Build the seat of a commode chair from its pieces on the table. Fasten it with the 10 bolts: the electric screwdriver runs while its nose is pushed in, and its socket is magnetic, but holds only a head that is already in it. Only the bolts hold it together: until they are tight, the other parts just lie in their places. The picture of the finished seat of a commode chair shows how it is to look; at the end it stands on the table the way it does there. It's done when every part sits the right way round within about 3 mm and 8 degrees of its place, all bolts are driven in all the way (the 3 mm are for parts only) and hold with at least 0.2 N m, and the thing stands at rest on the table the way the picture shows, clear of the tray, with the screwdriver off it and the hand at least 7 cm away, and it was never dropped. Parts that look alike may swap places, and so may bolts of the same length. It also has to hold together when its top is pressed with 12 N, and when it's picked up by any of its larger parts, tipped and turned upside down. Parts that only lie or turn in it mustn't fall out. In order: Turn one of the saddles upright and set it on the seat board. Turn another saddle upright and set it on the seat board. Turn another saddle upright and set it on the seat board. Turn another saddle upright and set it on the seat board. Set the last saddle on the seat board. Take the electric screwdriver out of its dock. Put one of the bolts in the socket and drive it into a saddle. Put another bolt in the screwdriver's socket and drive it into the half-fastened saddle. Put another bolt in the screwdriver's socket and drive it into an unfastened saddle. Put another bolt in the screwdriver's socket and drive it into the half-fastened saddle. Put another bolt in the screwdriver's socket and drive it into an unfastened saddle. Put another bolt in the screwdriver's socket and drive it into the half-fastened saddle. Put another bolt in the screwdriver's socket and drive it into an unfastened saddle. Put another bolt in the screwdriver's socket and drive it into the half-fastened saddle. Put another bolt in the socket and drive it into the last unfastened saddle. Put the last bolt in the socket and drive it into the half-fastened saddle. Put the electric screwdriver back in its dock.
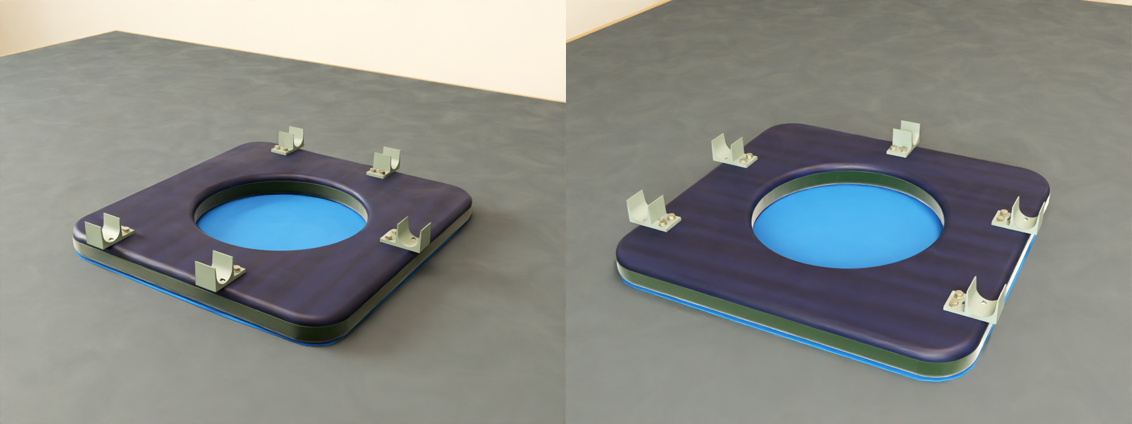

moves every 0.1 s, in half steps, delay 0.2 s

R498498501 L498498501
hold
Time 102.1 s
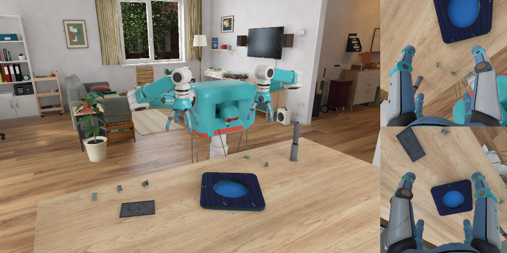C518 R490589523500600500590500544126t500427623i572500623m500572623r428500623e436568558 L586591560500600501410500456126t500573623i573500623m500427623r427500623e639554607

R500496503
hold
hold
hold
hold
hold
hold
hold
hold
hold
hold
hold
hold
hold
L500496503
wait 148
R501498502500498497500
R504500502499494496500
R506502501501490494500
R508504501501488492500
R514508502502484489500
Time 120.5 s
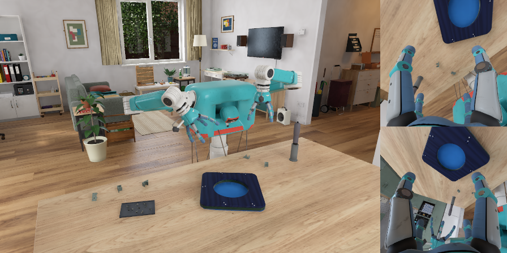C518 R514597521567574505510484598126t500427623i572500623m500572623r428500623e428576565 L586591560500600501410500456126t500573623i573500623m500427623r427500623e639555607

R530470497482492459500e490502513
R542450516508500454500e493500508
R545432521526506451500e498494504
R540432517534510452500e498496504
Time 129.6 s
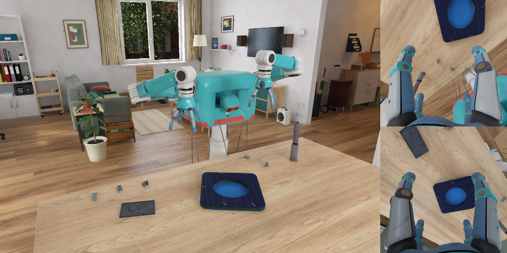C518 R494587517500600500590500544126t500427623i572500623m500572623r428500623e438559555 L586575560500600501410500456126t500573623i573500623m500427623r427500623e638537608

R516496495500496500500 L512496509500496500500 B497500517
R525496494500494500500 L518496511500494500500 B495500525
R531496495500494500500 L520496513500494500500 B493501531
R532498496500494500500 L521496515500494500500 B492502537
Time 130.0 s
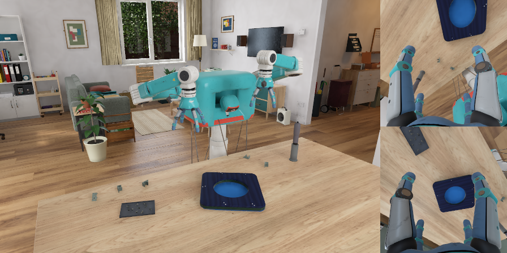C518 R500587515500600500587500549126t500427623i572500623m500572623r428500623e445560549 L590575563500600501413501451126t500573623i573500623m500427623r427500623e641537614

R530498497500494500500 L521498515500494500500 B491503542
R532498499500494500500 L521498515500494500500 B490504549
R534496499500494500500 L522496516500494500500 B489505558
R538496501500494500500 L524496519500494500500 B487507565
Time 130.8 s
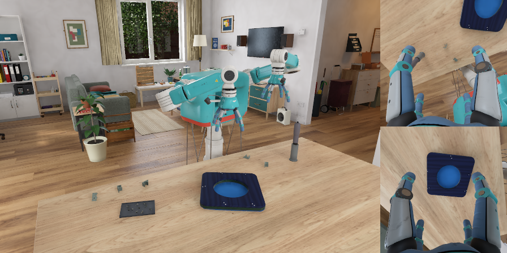C518 R542587515500600500567500574126t500427623i572500623m500572623r428500623e478562531 L611575589500600501433500426126t500573623i573500623m500427623r427500623e649538648

R534498512498494501500 L516498525500494500500 B485514601
R529496516500494500500 L513496525500496500500 B485517605
R526496515 L512496523500496500500 B486519607
R520498513500498500500 L509498518 B486520609
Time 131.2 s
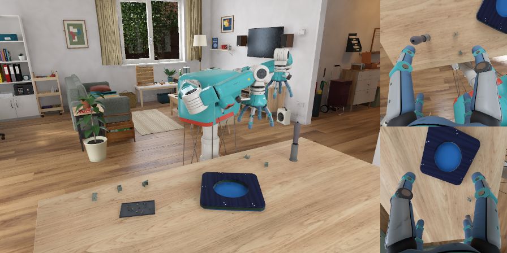C518 R574587525499600500546501589126t500427623i572500623m500572623r428500623e508563525 L622575615499600500454500411126t500573623i573500623m500427623r427500623e647538681

R512498513 L506496515502498499500 B485522611
R508496514499498498500 L502496516502498499500 B484525612
R505496514 L501496514 B485528609
R501498512 L502498509 B485530609
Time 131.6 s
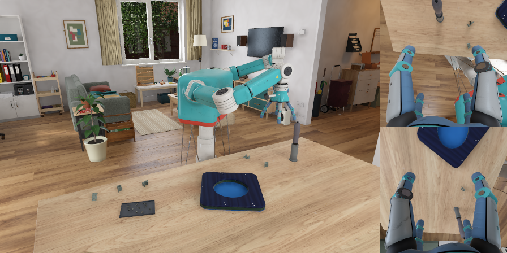C518 R604587545499600500521500598126t500427623i572500623m500572623r428500623e541563527 L626574644499600501479500402126t500573623i573500623m500427623r427500623e633538714

R499498508 L502498506 B484532608
R498496507 L500496507 B484534607
R494496505 L498496507500502500500 B485537604
R492498503500502500500 B485539600
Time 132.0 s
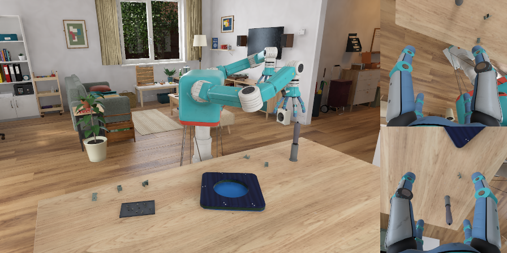C518 R625587569500600499496501600126t500427623i572500623m500572623r428500623e569563535 L623575670499600501504501400126t500573623i573500623m500427623r427500623e612538740

R493498500501504502500 L501498502500502500500 B485541598
R490496497 B486544593
R488496494502504499500 L500496497500504500500 B486546588
R490498493 L502498496500504500500 B486548585
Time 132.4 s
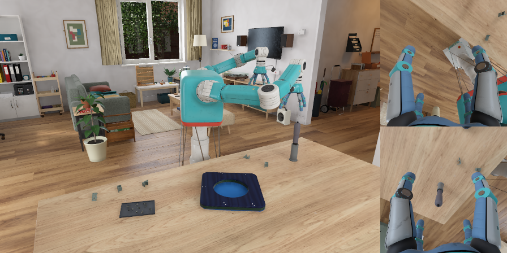C518 R638587596499600500473500596126t500427623i572500623m500572623r428500623e596563549 L613574694499600500527500404126t500573623i573500623m500427623r427500623e584538760

R488498491500504500500 L501496494500504500500 B488550580
R487498490 L502496493500504500500 B489552574
R488498487500504500500 L505498494500506500500 B490554563
R486496471500508500500 L510498483500508500500 B491557549
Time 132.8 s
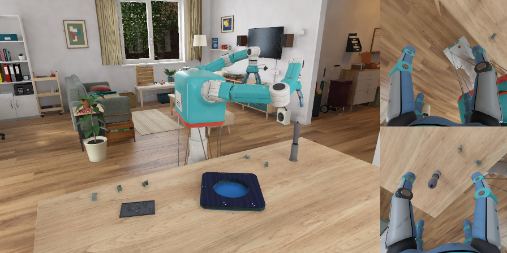C518 R643587612500600500461500592126t500427623i572500623m500572623r428500623e607563557 L605574706499600500539500408126t500573623i573500623m500427623r427500623e568538766

R481496457500510500500 L511496472500510500500 B491558540
R480496460500510500500 L510496473500510500500 B492560531
R482496466500508500500 L506496478500508500500 B493561528
R486498478500506500500 L506498488500506500500 B494562517
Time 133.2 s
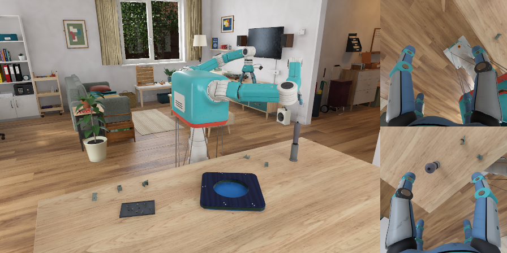C518 R645587622500600500454500589126t500427623i572500623m500572623r428500623e616563562 L600574713499600500545500411126t500573623i573500623m500427623r427500623e557538768

R488498467498510501500 L516500481500508500500 B494564497
R482496449500512500500 L515496464502510499500 B488564496
R483494470502504499500 L498490474 B479561517
R497492517500494500500 L484494512499496498500 B472559524
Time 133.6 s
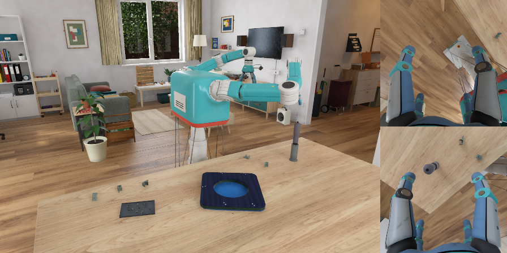C518 R643587618500600499458501591126t500427623i572500623m500572623r428500623e614563557 L602575711498600499542500409126t500573623i573500623m500427623r427500623e557539764

R512496533 L490500527497492500500 B465558524
R509500516500496500500 L496500511500496500500 B458558524
B451557524
R492494496 B444556524
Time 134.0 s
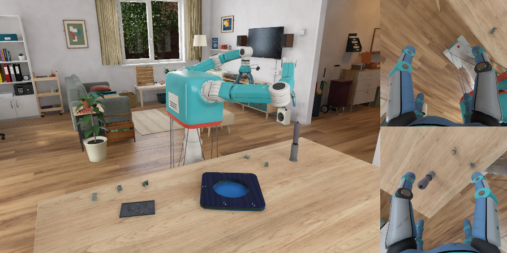C518 R632587612500600499459501591126t500427623i572500623m500572623r428500623e602563552 L592575706499600499541500409126t500573623i573500623m500427623r427500623e548538760

R496494501 L494496499 B438554524
R502498499 L500498497 B434553524
R501498494 L500496493 B431552524
R500496493 L498496494 B429551524
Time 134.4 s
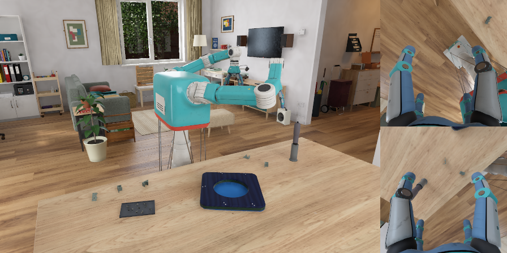C518 R608587602500600500459500591126t500427623i572500623m500572623r428500623e575563541 L567575695499600500541500409126t500573623i573500623m500427623r427500623e520538749

R499496496 L499498496 B427549524
R501498494 L501498494 B426548524
R498496491 L500496493 B429547524
R501498494 L502498493 B430546524
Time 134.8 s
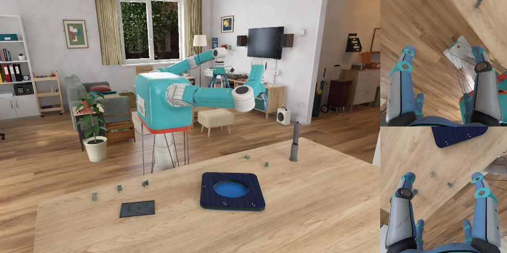C518 R584587591500600500458500591126t500427623i572500623m500572623r428500623e554563532 L543575684499600500541500409126t500573623i573500623m500427623r427500623e500538739

R502498496 L501498494 B435544524
R504498495 L502496496 B439543524
R502496493 L504496495 B444543524
R501496494 L501498494 B449542524
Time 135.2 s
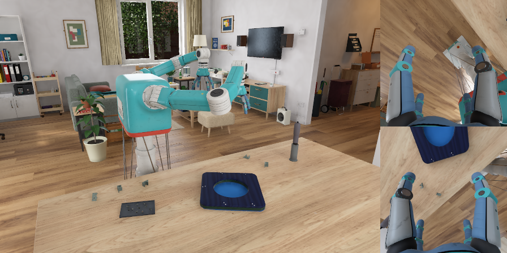C518 R557587579500600500459500591126t500427623i572500623m500572623r428500623e526563521 L517575672499600500541500409126t500573623i573500623m500427623r427500623e473538727

R502496496 L502498496 B456541524
R502498496 L503498498 B465541524
L506498498 B473540524
R503498498 L503498498 B481540524
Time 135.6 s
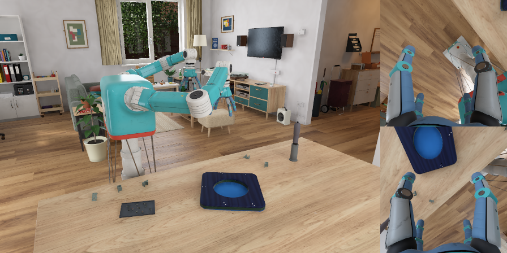C518 R538587570500600500459500591126t500427623i572500623m500572623r428500623e506563512 L497574663499600500541500409126t500573623i573500623m500427623r427500623e455538718

L500498497 B489540524
R500496497 L502498496 B496540521
R500498493500502500500 L506498495 B500540509
R492498469500508500500 L515498479500506500500 B503541484
